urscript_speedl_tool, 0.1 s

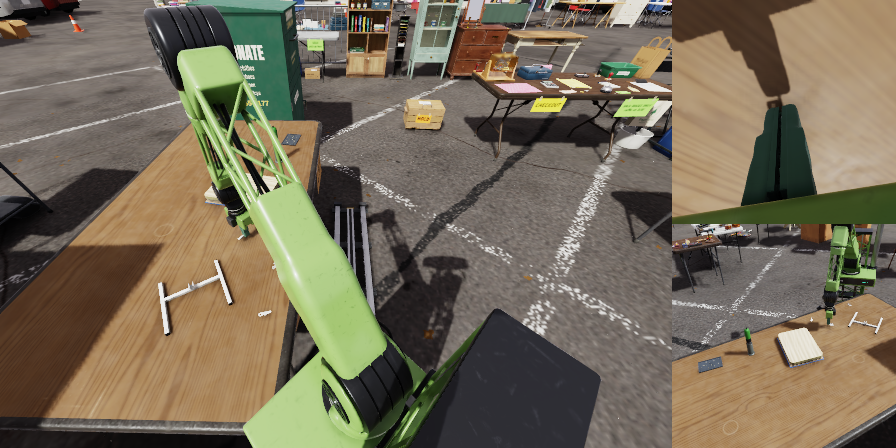R -368 773 707, 1 100 0, 77 0 -63, 0. Base. Camera 790, 0 71 71, 100 0 0

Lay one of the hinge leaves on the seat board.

speedl(in_tool([0.034, -0.039, -0.061, 0.01, 0.00, -0.73]), a=5)
rq_move(254)
set_base([0.000, 0.000, 0.00])
